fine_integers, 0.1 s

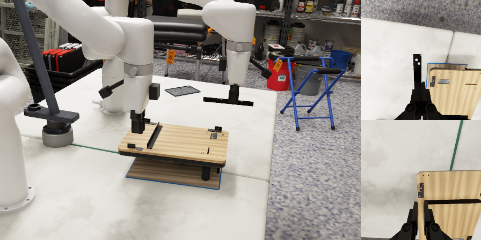R 336 -122 176, 0 2 -100, -9 100 2, 10. L 564 126 206, 1 0 -100, 13 -99 0, 1. Camera 670 -1010 610, -22 89 -40, 96 26 5
33599,-12235,17565,1346,-31368,-262,1000,56358,12586,20595,31341,2122,94,62

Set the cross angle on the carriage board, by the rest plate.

33594,-12236,17575,1346,-31377,-266,1000,55196,9944,20220,30521,7514,93,1
